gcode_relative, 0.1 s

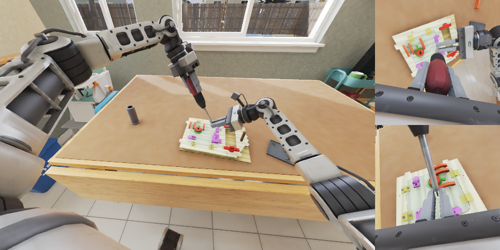R 561 57 80, 1 81 -59, 100 0 2, 10. L 561 155 234, 1 -50 -87, -42 -79 45, 34. Base. Head 20 42. Camera 119 28 458, 70 25 -67, 34 -94 0

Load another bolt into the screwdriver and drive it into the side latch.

T1 G91 G1 X0.4 Y-10.0 Z6.8 A-0.7 B1.3 C-1.2 S9.8
T2 G91 G1 X0.5 Y0.2 Z6.5 A0.7 B0.0 C0.0 S0.4
